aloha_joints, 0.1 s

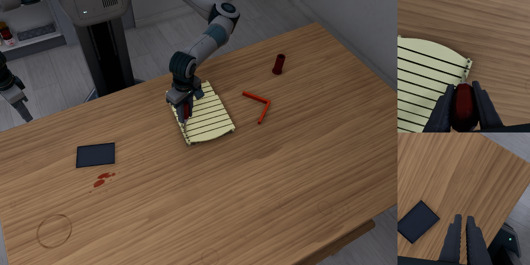R joints 112 70 -109 121 -83 88 -61, 484 -399 217, 0 0 -100, -94 -35 0, 10. L joints 78 24 -74 85 -103 99 79, 678 116 147, 2 1 -100, 35 -94 0, 32. Torso joints 678. Base. Camera 1363 -197 1133, -50 27 -82, 46 89 2
[1.360, 0.417, -1.293, 1.487, -1.806, 1.728, 1.374, 0.25, 1.949, 1.225, -1.901, 2.106, -1.447, 1.530, -1.068, 0.07, 0.678, 0.000, 0.000, 0.000]

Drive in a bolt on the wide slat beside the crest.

[1.356, 0.417, -1.296, 1.485, -1.809, 1.727, 1.373, 0.00, 1.949, 1.224, -1.901, 2.106, -1.447, 1.530, -1.068, 0.08, 0.678, 0.000, 0.000, 0.000]
